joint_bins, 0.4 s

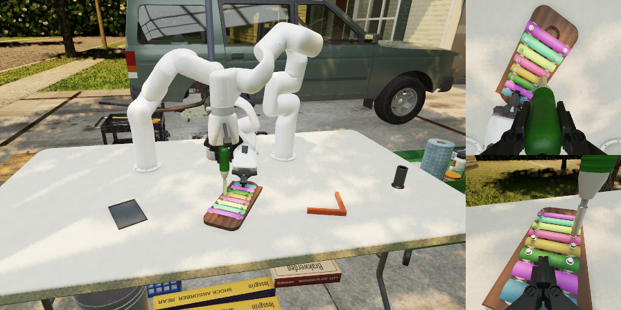R joints 82 37 -2 119 -75 74 155, 342 67 805, 90 -27 -33, -29 -96 0, 0. L joints -14 13 63 115 -15 59 57, 408 -19 951, 2 2 -100, 0 -100 -2, 35. Camera 1308 -144 1360, -90 16 -41, 17 99 0

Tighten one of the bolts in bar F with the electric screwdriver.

128 128 128 128 128 128 128 0 128 128 127 131 127 125 129 0
